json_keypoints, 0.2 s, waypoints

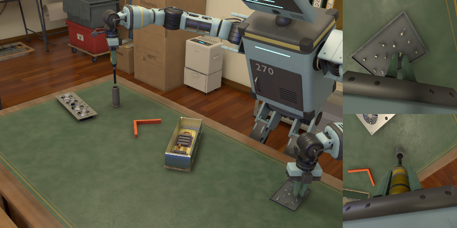R 510 -663 255, 0 0 -100, -50 -87 0, 33. L 459 363 16, 0 0 -100, -71 70 0, 11. Base. Camera 1550 775 918, -62 -62 -48, -71 70 2
{"right": {"points": [509.7, -663.8, 374.5, 522.9, -640.6, 254.6, 496.5, -686.4, 254.5]}, "left": {"points": [459.6, 363.0, 135.6, 448.2, 374.0, 15.6, 470.4, 352.2, 15.6]}, "base": [0.0, 0.0, 0.000]}

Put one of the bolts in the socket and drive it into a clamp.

{"right": {"points": [509.5, -663.1, 375.4, 514.6, -654.1, 255.4, 504.5, -671.8, 255.4]}, "left": {"points": [458.6, 361.8, 135.6, 448.8, 371.3, 15.7, 468.0, 352.4, 15.6]}, "base": [0.0, -0.2, 0.000]}
